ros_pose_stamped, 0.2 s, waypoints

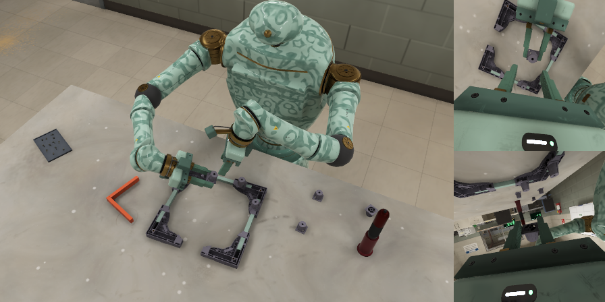R 582 -23 152, -33 87 -38, -94 -34 5, 32. L 575 22 243, 10 -33 -94, -94 -34 1, 48. Base. Camera 1241 361 1134, -60 -30 -74, -44 90 0
right_pose: {position: {x: 0.5816, y: -0.0232, z: 0.1517}, orientation: {x: -0.671, y: 0.488, z: 0.467, w: 0.305}}
right_gripper: {position: 0.0321}
left_pose: {position: {x: 0.5751, y: 0.0223, z: 0.2425}, orientation: {x: 0.806, y: -0.566, z: 0.138, w: 0.105}}
left_gripper: {position: 0.0481}
base: {forward: 0.0000, left: 0.0000, turn_left: 0.000}

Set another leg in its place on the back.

right_pose: {position: {x: 0.5862, y: -0.0116, z: 0.1521}, orientation: {x: -0.670, y: 0.471, z: 0.470, w: 0.329}}
right_gripper: {position: 0.0220}
left_pose: {position: {x: 0.5770, y: 0.0159, z: 0.2277}, orientation: {x: 0.806, y: -0.566, z: 0.142, w: 0.101}}
